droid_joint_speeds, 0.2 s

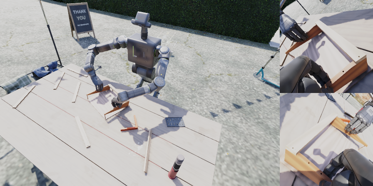R joints 56 59 -65 101 98 -59 -49, 433 -218 59, 0 0 -100, 20 98 0, 4, tips 15 39 124, 19 59 126, 5 57 125, -13 55 122, -28 54 109. L joints 68 18 -65 56 98 -86 -84, 525 70 61, -1 0 -100, 42 91 0, 4, tips 15 -39 124, 19 -58 125, 5 -57 125, -13 -55 122, -28 -54 109. Torso joints 273. Base. Camera 1210 611 948, -68 -35 -65, -50 87 5

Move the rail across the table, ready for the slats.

[0.03, 0.03, 0.02, 0.06, 0.01, -0.04, 0.05, 1.00, 0.000, 0.000, 0.000, 0.000, 0.000, 0.000, 0.000, 0.000, 0.000, 0.000, 0.000, 0.000, 0.000, 0.000, 0.000, 0.03, 0.03, 0.02, 0.07, 0.01, -0.03, 0.06, 1.00, 0.000, 0.000, 0.000, 0.000, 0.000, 0.000, 0.000, 0.000, 0.000, 0.000, 0.000, 0.000, 0.000, 0.000, 0.000, 0.000, 0.000, 0.000, 0.00]
